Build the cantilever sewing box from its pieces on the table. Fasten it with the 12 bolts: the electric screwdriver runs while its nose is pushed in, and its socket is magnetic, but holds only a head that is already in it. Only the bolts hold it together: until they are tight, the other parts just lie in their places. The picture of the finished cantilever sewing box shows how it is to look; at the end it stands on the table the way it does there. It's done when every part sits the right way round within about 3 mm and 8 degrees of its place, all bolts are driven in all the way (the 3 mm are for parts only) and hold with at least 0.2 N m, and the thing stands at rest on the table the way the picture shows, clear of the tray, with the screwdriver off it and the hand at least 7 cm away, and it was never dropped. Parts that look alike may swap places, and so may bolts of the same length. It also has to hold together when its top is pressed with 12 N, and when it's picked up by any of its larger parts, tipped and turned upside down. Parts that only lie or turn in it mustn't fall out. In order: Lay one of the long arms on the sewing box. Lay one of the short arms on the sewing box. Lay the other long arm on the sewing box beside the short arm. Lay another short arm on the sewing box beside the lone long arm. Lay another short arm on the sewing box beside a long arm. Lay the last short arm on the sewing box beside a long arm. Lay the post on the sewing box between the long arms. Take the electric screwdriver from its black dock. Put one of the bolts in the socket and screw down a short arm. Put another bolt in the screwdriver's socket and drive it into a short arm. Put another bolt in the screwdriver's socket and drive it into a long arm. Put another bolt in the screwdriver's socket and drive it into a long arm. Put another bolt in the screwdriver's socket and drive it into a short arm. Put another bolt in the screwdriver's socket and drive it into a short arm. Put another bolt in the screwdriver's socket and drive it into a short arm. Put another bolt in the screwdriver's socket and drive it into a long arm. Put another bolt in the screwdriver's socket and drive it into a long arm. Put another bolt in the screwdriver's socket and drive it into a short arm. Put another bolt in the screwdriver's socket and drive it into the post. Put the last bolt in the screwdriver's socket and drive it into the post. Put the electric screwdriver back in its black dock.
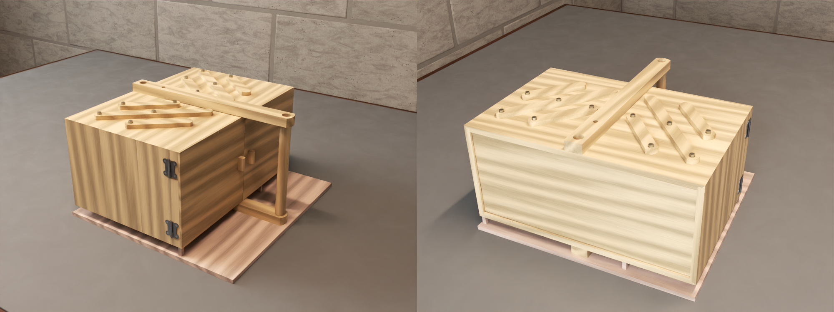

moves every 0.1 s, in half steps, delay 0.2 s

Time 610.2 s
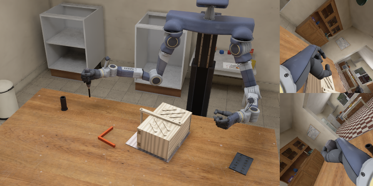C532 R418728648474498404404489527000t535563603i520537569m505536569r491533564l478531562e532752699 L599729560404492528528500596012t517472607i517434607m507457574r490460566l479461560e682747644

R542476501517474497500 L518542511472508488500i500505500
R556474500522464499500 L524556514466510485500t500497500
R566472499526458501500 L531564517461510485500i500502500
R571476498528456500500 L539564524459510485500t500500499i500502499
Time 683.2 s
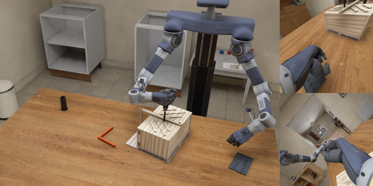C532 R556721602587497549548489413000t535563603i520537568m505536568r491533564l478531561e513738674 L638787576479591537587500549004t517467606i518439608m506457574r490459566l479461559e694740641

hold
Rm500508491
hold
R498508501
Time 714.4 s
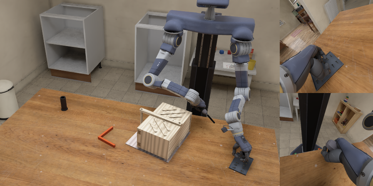C532 R595787653487596525581496558000t535564603i520537568m506536568r491533564l478531561e524742668 L643797549489598484438506579006t517468606i518438608m506457574r490459566l479461559e668752650

hold
hold
hold
hold
hold
hold
Ri502508491m500508491r500511489
hold
hold
hold
Rr499510489
Ri501508492
Rr498510489
Ri500508491
hold
hold
hold
Rl500510485
hold
hold
hold
hold
hold
hold
hold
hold
Ri501507491
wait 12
Rl499510486
hold
hold
hold
Rr499511489
hold
Rm500508492
hold
hold
hold
Rl500511486
hold
hold
hold
L499498503500502500500
Rm500508491 L499498503500506500500
L499498503500514500500
L500498504499524498500
L503498505497536499500
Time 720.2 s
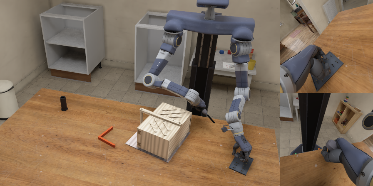C532 R595787653487596525581496558000t535564603i520537568m506536568r491533564l478531561e524742668 L643797549488598485443506582006t517468606i518438608m506457574r490459566l479461559e668753651

L504500507498546501500
L504498507497552499500
L503498505497556499500
Rl499510486 L503498505497558499500e529494502
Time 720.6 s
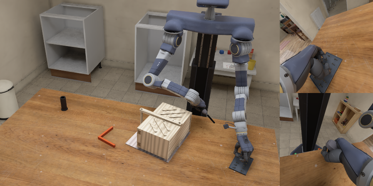C532 R595787653487596525581496558000t535564603i520537568m506536568r491533564l478531561e524742668 L644797550484598488473507596006t517468606i518438608m506457574r490459566l479461559e669754657

L505498504497558499500
L504498507498556501500
L504498507498558501500
L504500507498556501500
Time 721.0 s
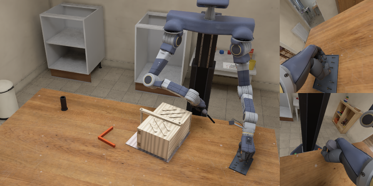C532 R595787653487596525581496558000t535564603i520537568m506536568r491533564l478531561e524742668 L644797551480598493511509599006t517468606i518438608m506457574r490459566l479461559e674753657

L501498506498552501500
L499498505498546501500
Rm500507491 L500498504498536501500
L500498504498526501500e520482475
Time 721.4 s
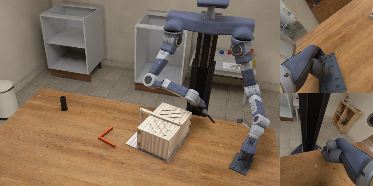C532 R595787653487596525581496558000t535564603i520537568m506536568r491533564l478531561e524742668 L645797552479598501553511584006t517468606i518438608m506457574r490459566l479461559e685747648

L499496503498516501500
hold
L498498504501502502500
hold
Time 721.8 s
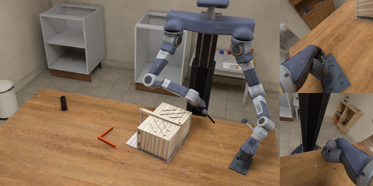C532 R595787653487596525581497558000t535564603i520537568m506536568r491533564l478531561e524742668 L645797552479598503563512577006t517468606i518438608m506457574r490459566l479461559e687745645

hold
hold
Rr499510489
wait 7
Rm499508491
hold
hold
hold
hold
hold
Rm500508491
hold
hold
hold
hold
Ri500508492l500510485
hold
hold
hold
Rm500508491
hold
Ri501507491
hold
hold
hold
hold
hold
Rl499510486
hold
hold
hold
hold
Ri501507491 L499500503
L501506502501492497500t500497499i500503499
Rr498510489 L501514502502484496500t501493497i501507497m500500497r500500497l500500498
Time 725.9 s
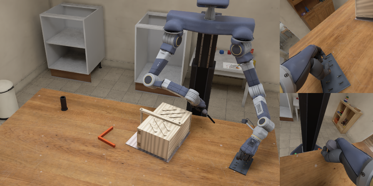C532 R595787653487596525581496558000t535564603i520537568m505536568r491533564l478531561e524742668 L645797553478597504563512576006t517468606i518438608m506457574r490459566l479461559e687745645

L499524503503476498500t501490495i502510495
L500534504505470497500t500502501i500498501m500500501r500500501l500500501
L500534504505474497500
L499528503502484496500
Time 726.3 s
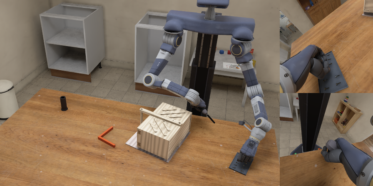C532 R595787653487596525581496558000t535564603i520537568m505536568r490533564l478531561e524742668 L645802552479598503552508585000t518460603i519446604m506457571r490459563l479461558e686746647

L499520503
Rr499510489 L499514503500498500500
L500510500
Rm501508492 L498506501
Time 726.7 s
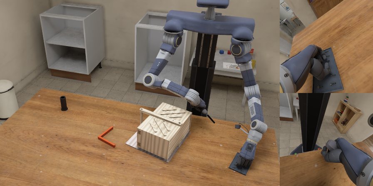C532 R595787653487596525581496558000t535564603i520537568m505536568r490533564l478531561e524742668 L645808553480598503543506590004t518467606i518439608m506457574r490459566l479461560e683748649

L499504503t500500501
Rl500511485
L499504503
Rm500508491
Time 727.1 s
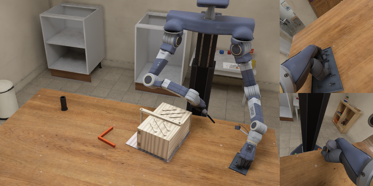C532 R595787653487596524581497558000t535564603i520537568m506536568r491533564l478531561e524742668 L645809553480598503542506590003t518466605i518439608m506457574r490459566l479461560e682748649

hold
Lt499501502
Rm499508491r499510489
hold
Lt499501502
Lt499496501i500505500
Lt500496501
Li500505500
Rl499510486 Li501505500
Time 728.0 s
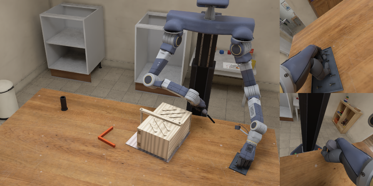C532 R595787653487596524581497558000t535564603i520537568m505536568r491533564l478531561e524742668 L645809553480598503542506590000t518465606i518442608m506457574r490459566l479461560e682748649

Li501505500
Lt500499501
Lt500498501
Lt500502501
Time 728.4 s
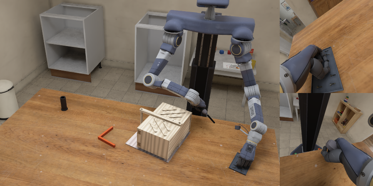C532 R595787653487596524581497558000t535564603i520537568m505536568r491533564l478531561e524742668 L645809553480598503542506590000t518462606i519448608m506457574r490459566l479461560e682748649

Lt500500499i500503498m500500499r500500499l500500499
Lt500498499i501504498m500500497r500500497l500500497
hold
Lm500500497r500500497l501500497
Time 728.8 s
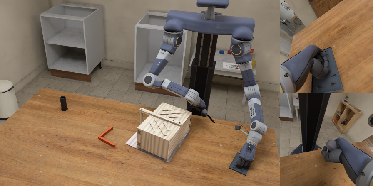C532 R595787653487596525581496558000t535564603i520537568m505536568r491533564l478531561e524742668 L645809553480598503542506590000t518462605i519449607m506457573r490459565l479461559e682748649

Li500503498m500500497r500500497l501499498
Lm500500497l501499498
Lm500500497r500500497l500500498
Rm500508491 Lm500500497l500500498
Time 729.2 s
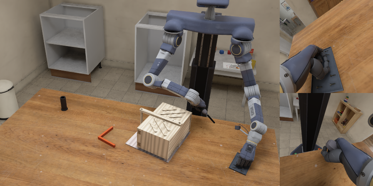C532 R595787653487596524581497558000t535564603i520537568m505536568r491533564l478531561e524742668 L645809553480598503542506590000t518462605i520449608m506456570r490459562l479460556e682748649

Lm500500497r500499498l500500498
Lm500499498r499499498
Ll500499499
Lr499499499
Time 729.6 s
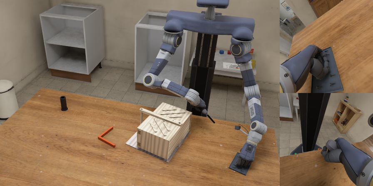C532 R595787653487596525581496558000t535564603i520537568m505536568r491533564l478531561e524742668 L645809553480598503542506590000t518462605i520449607m507456565r490459558l479460553e682748649

Lr500499499
Rr500511489
hold
hold
hold
Rr499510489
hold
hold
hold
Rr498510489
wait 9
Rl500511485
hold
hold
hold
hold
Rm500507491
Rr499510489
hold
hold
hold
L499502503
R500494500 L499498503500502500500i500503499
R502488496l499510486 L499490505501504502500t501497499
R505482493 L498480513502506503500
R510478485 L496472521505512509500t501496498i501503498
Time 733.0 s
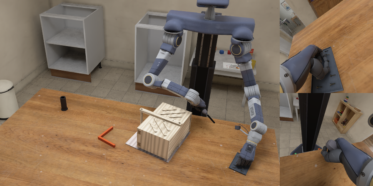C532 R595786652487596525581496558000t535564603i520537568m506536568r491533564l478531561e524742668 L645809553480598503543506590000t518462605i519449608m507456565r490458557l479459552e682748649

R516478477 L490472531510520513500
R521482465e515478454 L486470540515528517500
R525492455 L483470547518534519500
R527508452 L482472549521536520500
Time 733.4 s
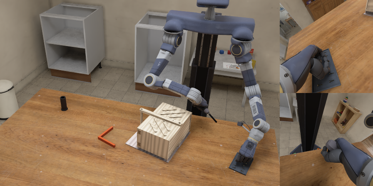C532 R598782649487596524581497558000t535564603i520537568m506536568r491533564l478531561e525740663 L644804557475596509551505586000t518462606i520449608m507456565r490458557l479459552e684748649

R527522454 L482474552523538519500
R521532460m500508491 L482474552523538516500
R519538466 L481476550522534515500
R517536469 L484478544521528513500e508480465
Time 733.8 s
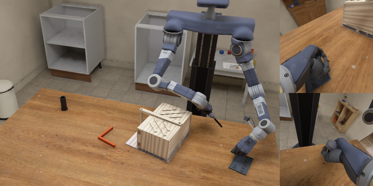C532 R604785637486596525581496558000t535564603i520537568m506536568r491533564l478531561e533735652 L639797570467588535574502567000t518462606i520449608m507456565r490458557l479459552e687743642

R516528472 L488482535517522509500
R514518476 L491488524510516506500
R510508481 L491494517506508503500
R506502487 L494496510
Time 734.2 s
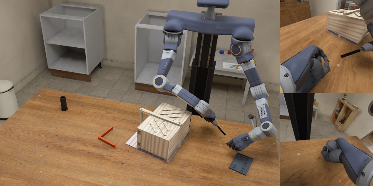C532 R608793630486596525581496558000t535564603i520537568m506536568r491533564l478531561e540734647 L636793579469579552586500551000t518462606i520449608m507456565r490458557l479459552e688741637

R503500494 L497496506
L499498505
Ri501508492 L499498505
R499496503 L498496504
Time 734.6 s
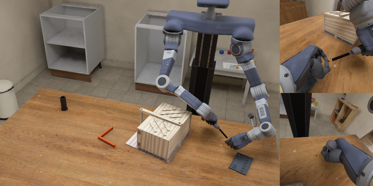C532 R610794627487596525581496558000t535564603i520537568m506536568r491533564l478531561e542733646 L636792580469578555587500549000t518462606i520449608m507456565r490458557l479459552e688741638

Rr500511489
hold
hold
hold
Rr499510489
Ri501507491
Rr498510489
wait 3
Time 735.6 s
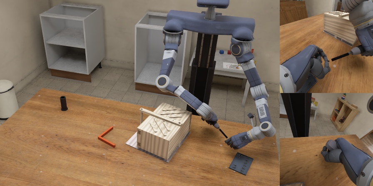C532 R610794627487596525581496558000t535564603i520537568m506536568r491533564l478531561e542733646 L635792581469578555587500549000t518462606i520449608m507456565r490458557l479459552e688741638

Li500503499
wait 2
Lt500495498
Rm499508492
hold
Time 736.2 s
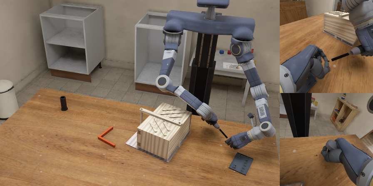C532 R610794627487596525581496558000t535564603i520537568m506536568r491533564l478531561e542733646 L635792581469578555587500549000t518462606i519449608m507456565r490458557l479459552e688741638

hold
hold
hold
Rm500508491
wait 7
Rm500508491
hold
Lt501496497
hold
Ri500507491
L499496505497504502500
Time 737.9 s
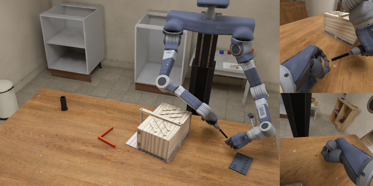C532 R610794627487596525581496558000t535564603i520537568m505536568r491533564l478531561e542733646 L635792581469578555587500549000t518461606i519449608m507456565r490458557l479459552e688741638

L496492509492508507500
L496492509491508508500
L496494509492506507500
L494494510
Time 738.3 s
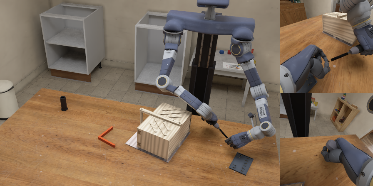C532 R610794627487596525581496558000t535564603i520537568m505536568r491533564l478531561e542733646 L635791581469579553589504546000t518462606i519449608m507456565r490458557l479459552e688742639

Rr499510489l500511485 L495496507498502501500
hold
L498500504
L498500504
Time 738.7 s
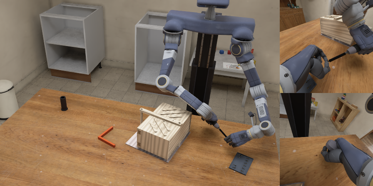C532 R610794627487596525581496558000t535564603i520537568m505536568r491533564l478531561e542733646 L634791583468580552590508544000t518462606i519449608m507456565r490458557l479459552e688742640

L496500505
Ri501507491 L496500505498498497500t500495497
L499500505494496494500
L499498505489496493500
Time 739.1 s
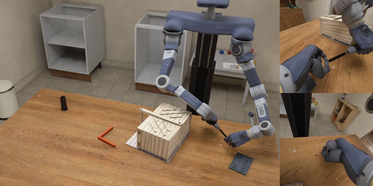C532 R610794627487596525581496558000t535564603i520538568m505536568r491533564l478531561e542733646 L634791583468580551590507544000t518462606i519449608m507456565r490458557l479459552e688743640

L499496505488494491500
L500496504488494491500
L500496504488494491500
L498496504488494491500
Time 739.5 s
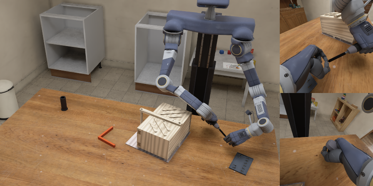C532 R610794627486596525581496558000t535564603i520537568m505536568r491533564l478531561e542733646 L634791583471585544588506547000t518462606i519449608m507456565r490458557l479459552e688745646

L498496504488494491500
Rl499510486 L499498503491496496500
L499500503492496502500
L499500503497498499500
